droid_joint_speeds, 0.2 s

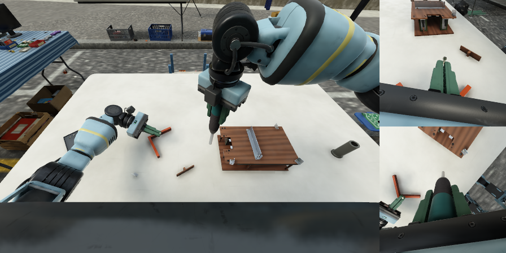R joints 116 26 -82 108 -82 100 -52, 424 -78 321, 3 -3 -100, -71 -71 0, 32. L joints 60 24 -32 56 108 -93 75, 518 145 100, -24 -91 -33, -94 31 -16, 2. Torso joints 460. Base. Camera 156 0 610, 62 0 -78, 0 -100 0

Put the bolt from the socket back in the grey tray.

[0.00, 0.04, 0.01, 0.04, 0.01, 0.01, 0.01, 1.00, 0.05, 0.36, -0.01, 0.16, -0.29, -0.13, -0.53, 1.00, 0.000, 0.000, 0.000, 0.00]
